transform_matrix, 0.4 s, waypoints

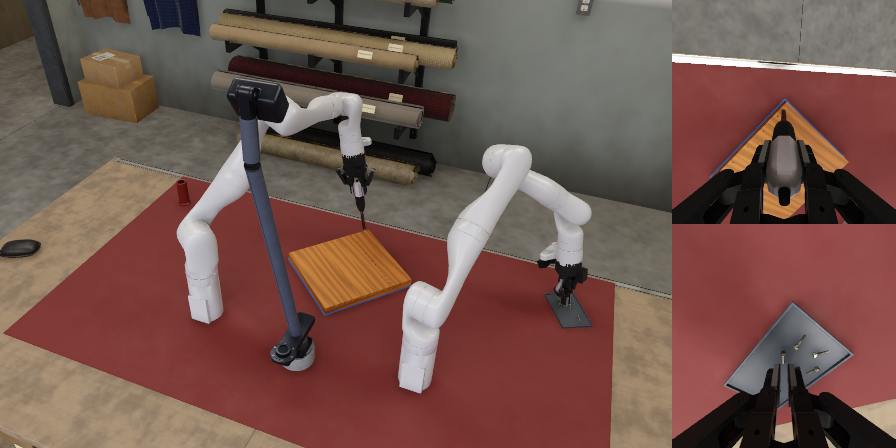R 505 -688 802, -8 -18 -98, 91 -41 0, 8. L 587 38 970, 3 -17 -99, 5 -98 17, 29. Camera -997 -499 2074, 74 29 -60, 37 -93 1
right matrix: 0.398 0.914 -0.082 0.505 0.895 -0.406 -0.185 -0.688 -0.202 0.000 -0.979 0.802; gripper: 0.008
left matrix: 0.999 0.045 0.026 0.587 0.049 -0.985 -0.166 0.038 0.018 0.168 -0.986 0.970; gripper: 0.029

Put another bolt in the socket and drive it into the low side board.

right gripper: 0.009
left matrix: 0.999 0.048 0.002 0.591 0.048 -0.999 -0.016 0.009 0.001 0.016 -1.000 0.973; gripper: 0.015
